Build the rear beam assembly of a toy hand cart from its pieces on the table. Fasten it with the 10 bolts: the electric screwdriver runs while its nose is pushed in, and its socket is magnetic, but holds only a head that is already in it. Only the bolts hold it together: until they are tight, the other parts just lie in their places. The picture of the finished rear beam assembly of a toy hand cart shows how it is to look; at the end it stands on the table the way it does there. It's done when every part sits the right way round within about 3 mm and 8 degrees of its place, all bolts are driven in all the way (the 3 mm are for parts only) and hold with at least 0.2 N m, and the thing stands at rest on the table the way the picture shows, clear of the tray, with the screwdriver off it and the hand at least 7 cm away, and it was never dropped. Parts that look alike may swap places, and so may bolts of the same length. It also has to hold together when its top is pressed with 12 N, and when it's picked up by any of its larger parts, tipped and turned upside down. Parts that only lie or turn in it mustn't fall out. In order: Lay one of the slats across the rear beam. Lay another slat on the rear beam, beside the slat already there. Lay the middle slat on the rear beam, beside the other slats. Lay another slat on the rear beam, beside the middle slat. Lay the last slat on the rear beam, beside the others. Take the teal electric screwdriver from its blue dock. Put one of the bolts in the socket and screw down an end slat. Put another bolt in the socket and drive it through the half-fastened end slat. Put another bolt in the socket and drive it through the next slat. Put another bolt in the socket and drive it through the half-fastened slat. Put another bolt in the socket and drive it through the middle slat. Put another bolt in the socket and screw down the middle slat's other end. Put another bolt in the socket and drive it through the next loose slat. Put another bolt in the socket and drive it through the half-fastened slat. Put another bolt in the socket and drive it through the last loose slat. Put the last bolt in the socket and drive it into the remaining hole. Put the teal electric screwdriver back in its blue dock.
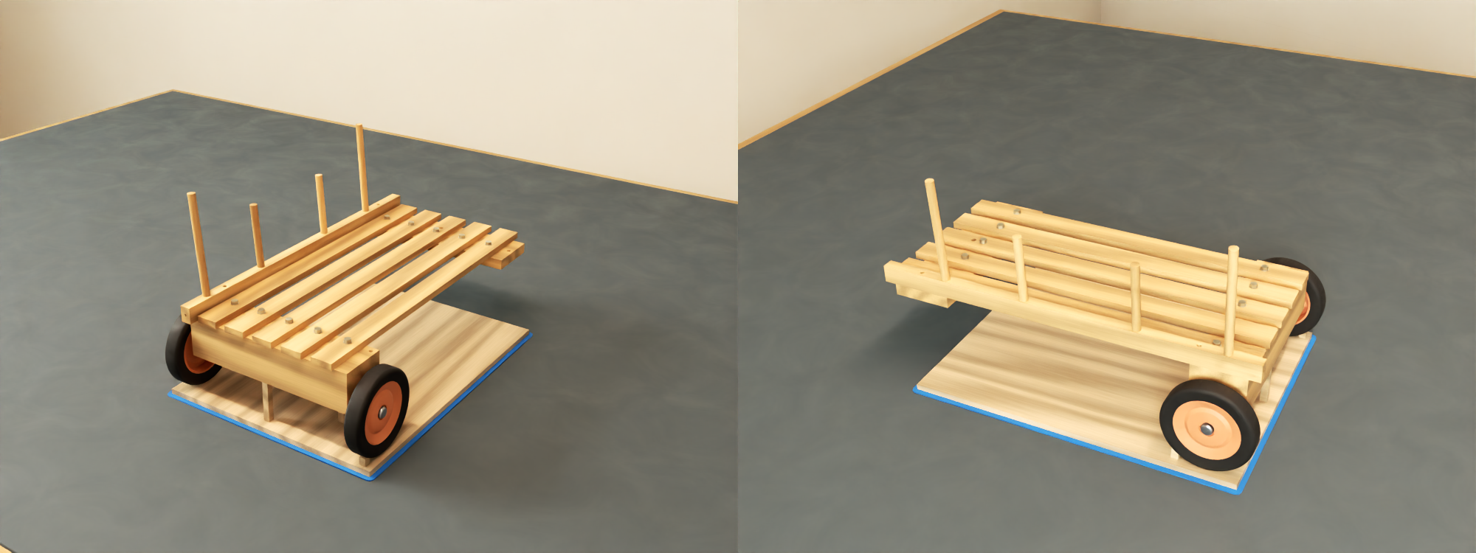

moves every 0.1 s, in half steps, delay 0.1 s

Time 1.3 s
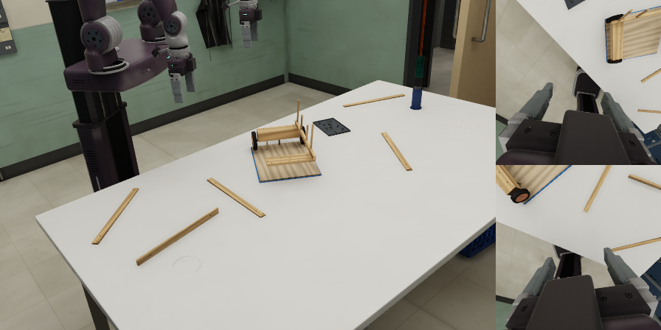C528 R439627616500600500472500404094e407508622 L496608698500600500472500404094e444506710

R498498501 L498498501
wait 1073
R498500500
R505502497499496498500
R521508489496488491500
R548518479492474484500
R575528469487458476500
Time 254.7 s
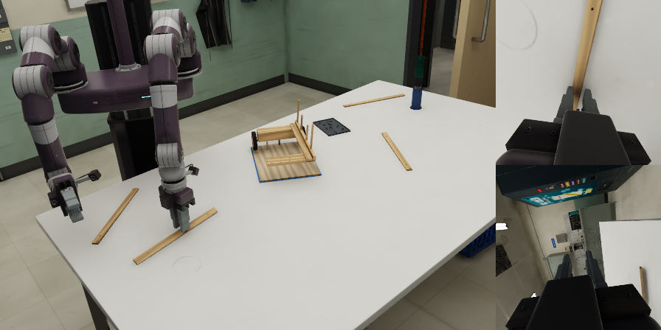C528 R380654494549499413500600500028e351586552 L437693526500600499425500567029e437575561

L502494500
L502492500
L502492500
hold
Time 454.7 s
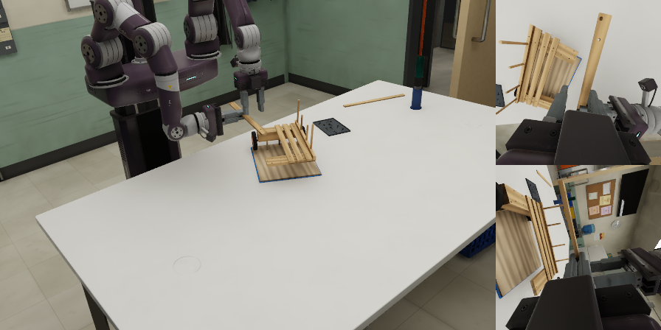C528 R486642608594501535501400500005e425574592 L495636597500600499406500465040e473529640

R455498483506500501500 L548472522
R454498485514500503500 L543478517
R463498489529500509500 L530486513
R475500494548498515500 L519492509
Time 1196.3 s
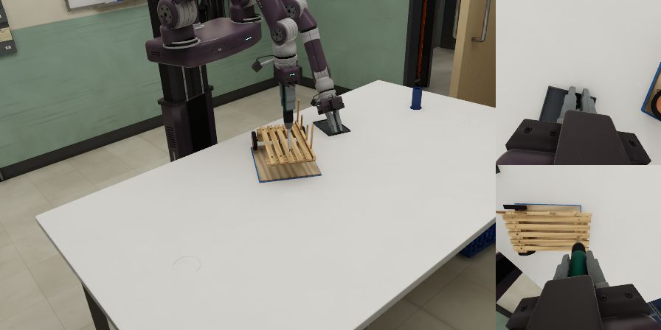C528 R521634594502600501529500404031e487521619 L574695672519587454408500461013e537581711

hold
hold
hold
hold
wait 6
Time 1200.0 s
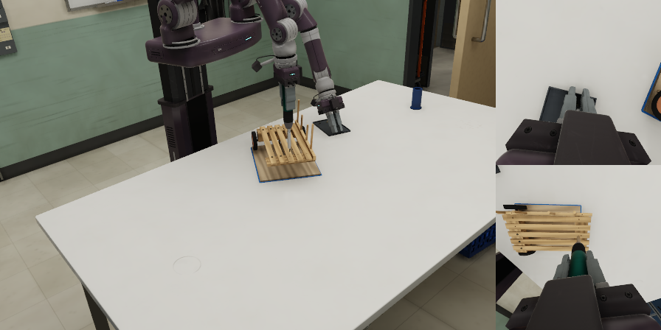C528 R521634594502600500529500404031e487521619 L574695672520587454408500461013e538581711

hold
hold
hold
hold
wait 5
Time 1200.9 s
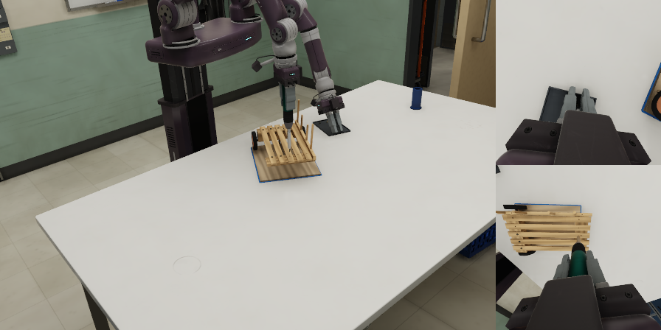C528 R521634594502600500529500404031e487521619 L574695672520587454408500461013e538581711

hold
hold
hold
hold
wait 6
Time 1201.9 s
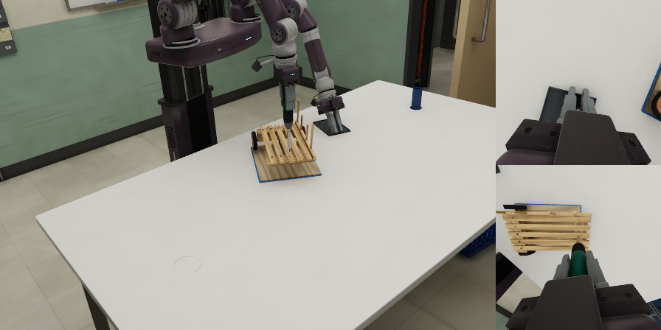C528 R521634594502600500529500404031e487521619 L574695672520587454408500461013e538581711

hold
hold
hold
hold
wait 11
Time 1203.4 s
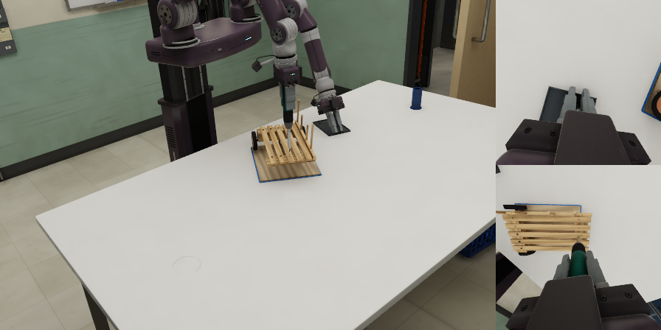C528 R521634594502600500529500404031e487521619 L574695672520587454408500461013e538581711

hold
hold
hold
hold
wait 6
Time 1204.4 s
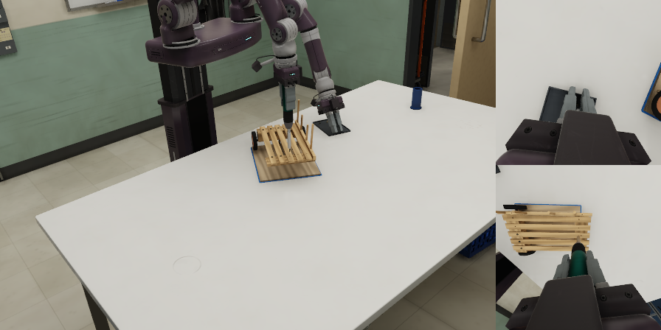C528 R521634594502600500529500404031e487521619 L574695672520587454408500461013e538581711

hold
hold
hold
R496498499
R494500499
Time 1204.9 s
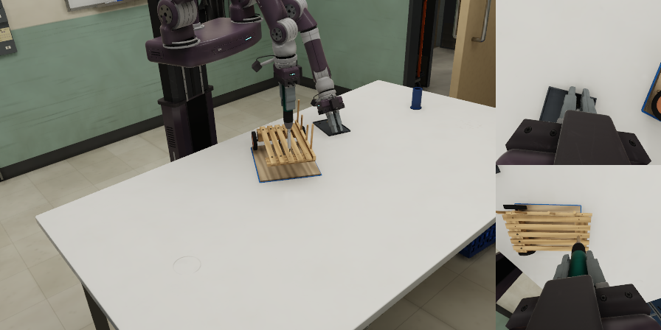C528 R521634594502600500529500404031e487521619 L574695672520587454408500461013e538581711

R494504499
R496504499
R498504501
R500504502
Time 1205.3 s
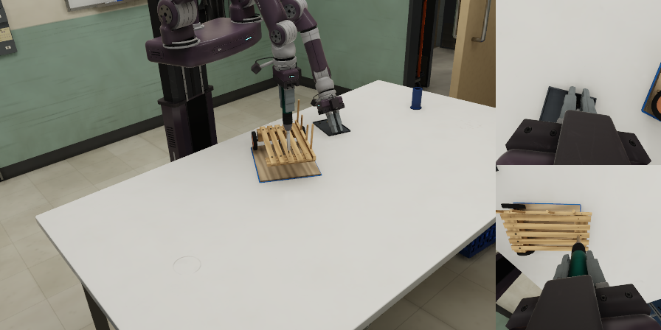C528 R521636594502600501529500404031e487522618 L574695672520587454408500461013e538581711

R500502502
R498500500
R498500501
R498500501
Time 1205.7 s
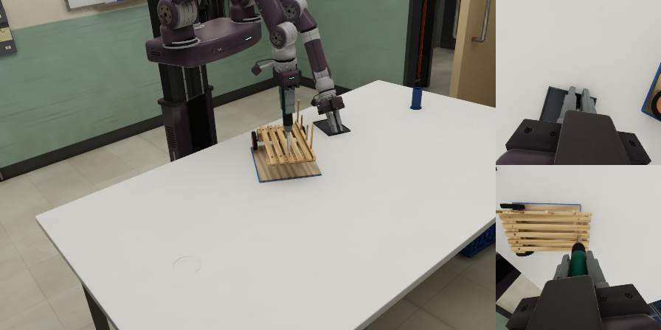C528 R521637594502600501529500404031e487522618 L574695672520587454408500461013e538581711

R498500501
hold
R498500501
hold
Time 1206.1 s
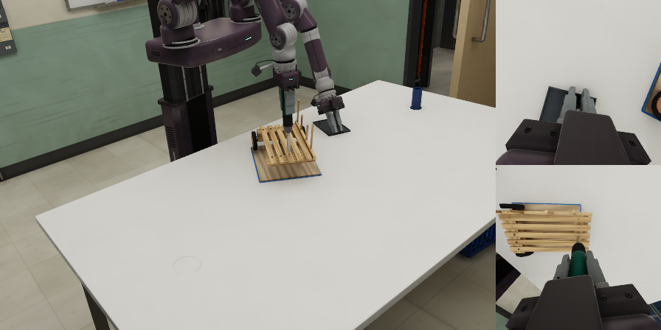C528 R521638594502600501529500404031e488523618 L574695672520587454408500461013e538581711

R498500501
hold
R498498501
R498498501
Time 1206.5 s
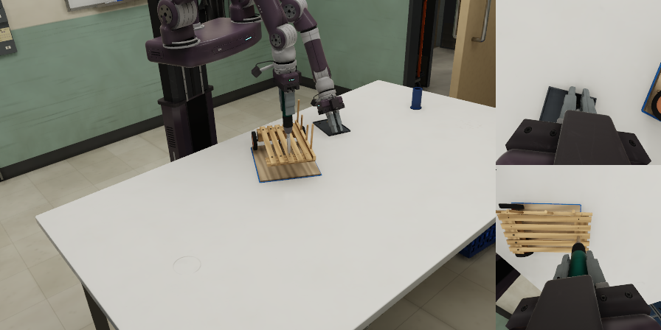C528 R521638594502600501529500404031e488523617 L574695672520587454408500461013e538581711

R498500501
R498500501
hold
hold
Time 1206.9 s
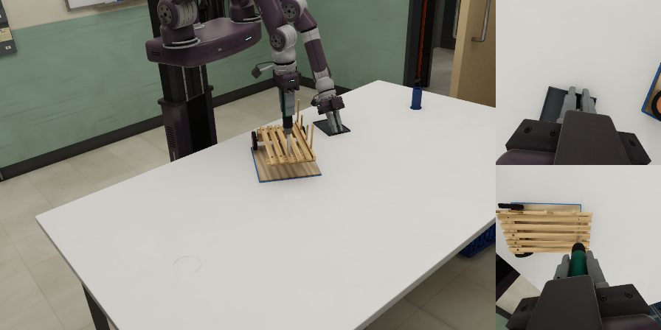C528 R521639594502600501529500404031e488524617 L574695672520587454408500461013e538581711

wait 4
R498498501
R498502501
R500506500
R498506501
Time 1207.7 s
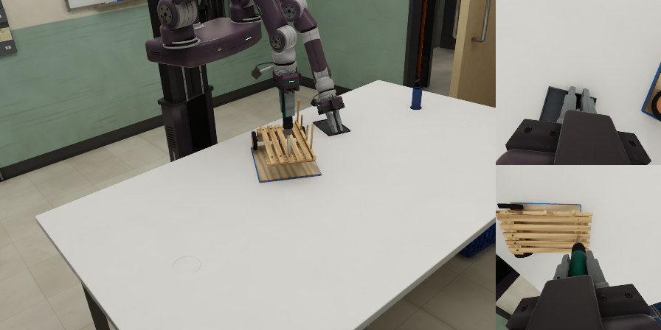C528 R521639594502600500529500404031e488524617 L574695672520587454408500461013e538581711

R498508501
hold
hold
R498506501
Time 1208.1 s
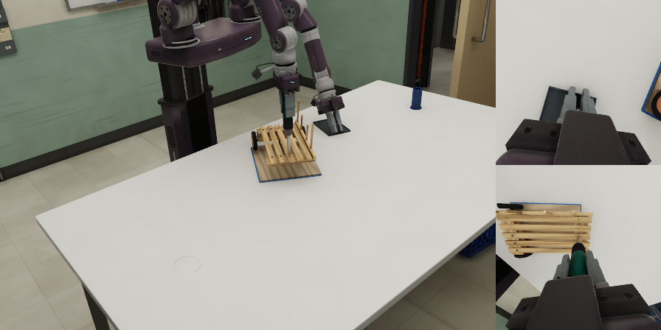C528 R521640594502600501529500404031e489525617 L574695672520587454408500461013e538581711

R498508501
hold
hold
hold
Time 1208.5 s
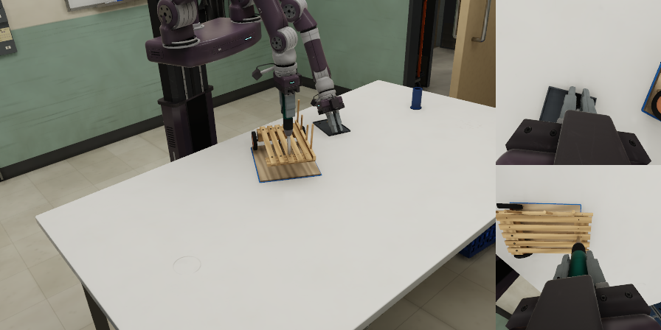C528 R521640594502600501529500404031e489525617 L574695672520587454408500461013e538581711

R498506501500502500500
R496508501
hold
hold
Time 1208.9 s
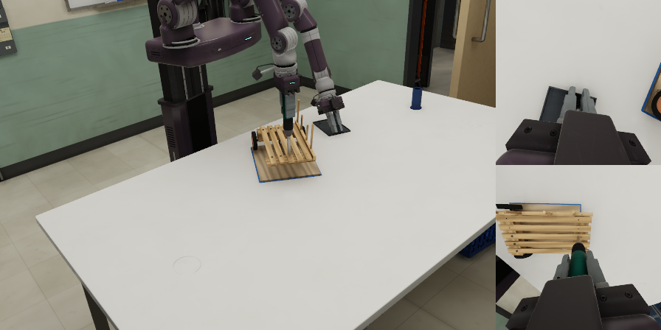C528 R521641594502600501529500404031e489525617 L574695672520587454408500461013e538581711

hold
R498506501
hold
R498508501
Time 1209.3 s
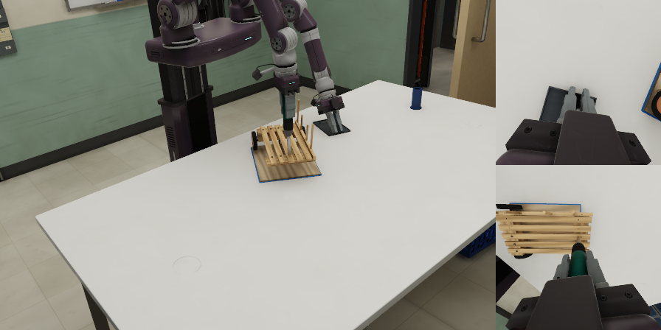C528 R521641594501600501529500404031e489525617 L574695672520587454408500461013e538581711

hold
hold
hold
R496506501
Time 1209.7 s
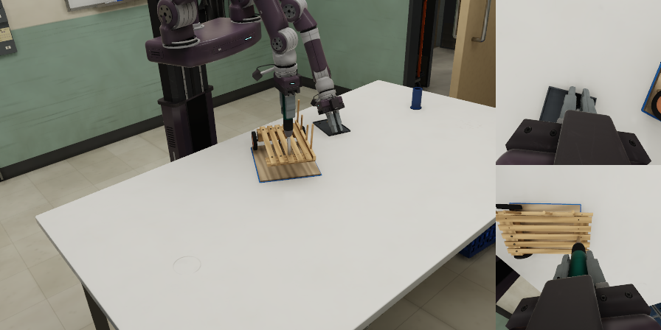C528 R521641594501600501529500404031e489526617 L574695672520587454408500461013e538581711

hold
R496508501
hold
hold
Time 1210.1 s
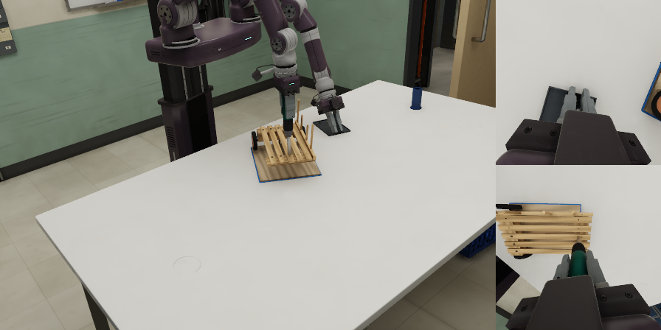C528 R521641594502600501529500404031e489526617 L574695672520587454408500461013e538581711

hold
hold
hold
R498508501500502500500
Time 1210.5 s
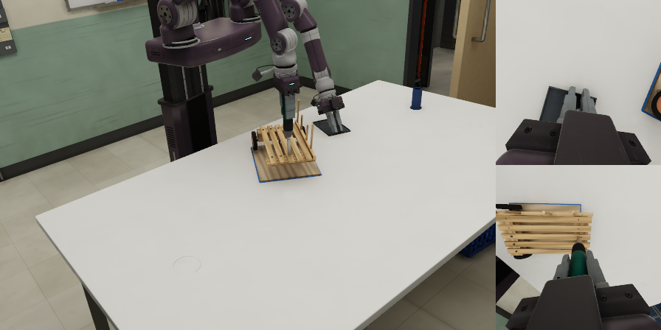C528 R521641594502600501529500404031e489526617 L574695672520587454408500461013e538581711

hold
hold
hold
hold
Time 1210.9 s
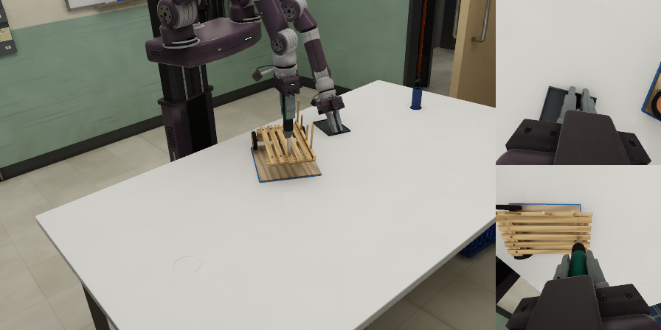C528 R521642594501600501528500404031e489526616 L574695672520587454408500461013e538581711

hold
R496508501
hold
hold
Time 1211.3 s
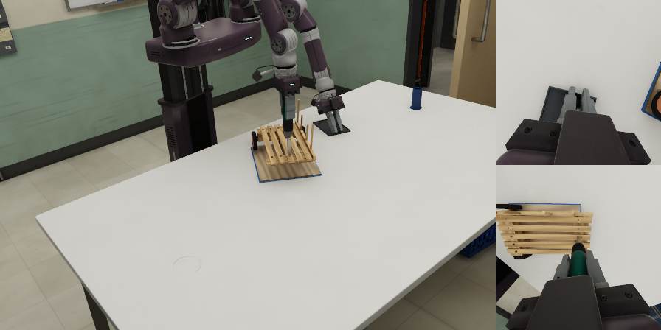C528 R521642594502600501528500404031e489526616 L574695672520587454408500461013e538581711

hold
hold
hold
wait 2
Re492516506
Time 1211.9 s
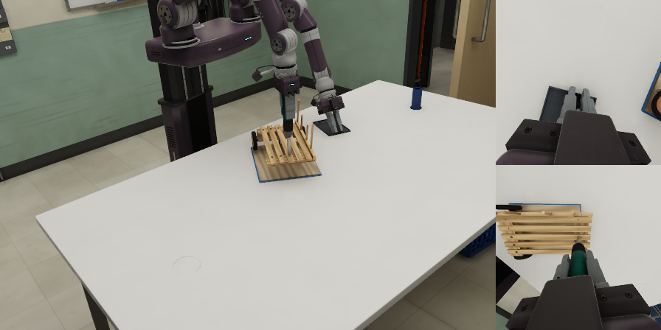C528 R521642594502600501528500404031e489526616 L574695672520587454408500461013e538581711

hold
L498498501500498500497
R496506501 L500498498500500500506
R498504500 L500500500500500500506
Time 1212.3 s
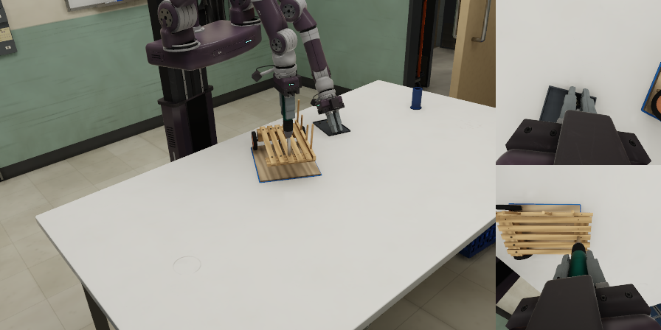C528 R521642594502600500528500404031e488527617 L574695673520587454408500460010e537581711

R498498501 L498498500500500500506
R496490501 L498498501500500500506
R496480501 L498498500500500500506
R496470501 L498498501500500500506
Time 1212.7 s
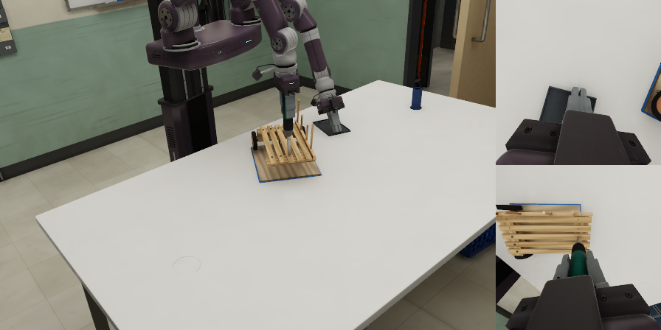C528 R521641594502600501528500404031e487526618 L574695672520587454408500461002e537581711

R496460501 L498498501
R498460501
R500468502
R500480502
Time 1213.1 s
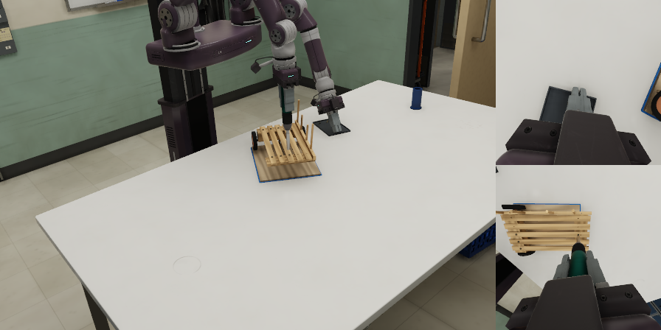C528 R520634594502600501528500404031e485522620 L574695672520587454408500461002e537581711

R498490500
R498494500
hold
hold
